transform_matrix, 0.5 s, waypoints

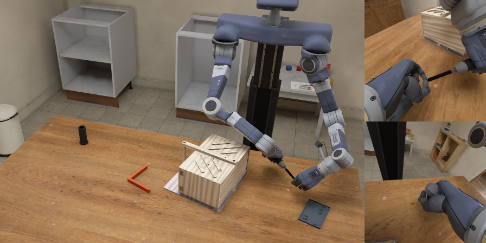R 295 78 60, -21 -20 -96, -78 62 4, 0, tips 35 64 103, 20 38 68, 5 36 68, -9 33 63, -22 31 61. L 436 220 71, -37 -35 -86, -74 67 4, 0, tips 18 -39 106, 19 -51 108, 7 -44 64, -10 -42 58, -21 -41 52. Base. Camera 1864 80 1230, -81 -23 -53, -28 96 2
right matrix: -0.588 -0.781 -0.211 0.295 -0.754 0.624 -0.204 0.078 0.291 0.039 -0.956 0.060; gripper: 0.000; thumb: 0.035 0.064 0.103; index: 0.020 0.038 0.068; middle: 0.005 0.036 0.068; ring: -0.009 0.033 0.063; little: -0.022 0.031 0.061
left matrix: -0.558 -0.744 -0.367 0.436 -0.656 0.667 -0.354 0.220 0.508 0.043 -0.860 0.071; gripper: 0.000; thumb: 0.018 -0.039 0.106; index: 0.019 -0.051 0.108; middle: 0.007 -0.044 0.064; ring: -0.010 -0.042 0.058; little: -0.021 -0.041 0.052
base: 0.000 0.000 0.000

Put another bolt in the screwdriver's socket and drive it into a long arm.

right matrix: -0.584 -0.786 -0.201 0.296 -0.761 0.617 -0.201 0.079 0.282 0.035 -0.959 0.061; thumb: 0.034 0.064 0.102; index: 0.021 0.045 0.059; middle: 0.005 0.044 0.060; ring: -0.010 0.044 0.053; little: -0.022 0.042 0.047
left matrix: -0.548 -0.743 -0.385 0.436 -0.680 0.663 -0.312 0.221 0.487 0.091 -0.868 0.072; thumb: 0.020 -0.044 0.103; index: 0.019 -0.048 0.107; ring: -0.010 -0.042 0.057
